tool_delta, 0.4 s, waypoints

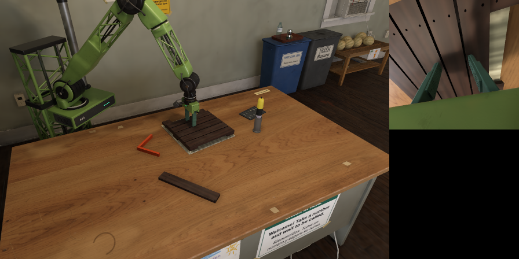R -28 820 1292, 0 100 0, -53 0 85, 60. Base. Camera 876, 0 56 83, 100 1 0

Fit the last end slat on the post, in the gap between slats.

R500500483500500500499 B500500500
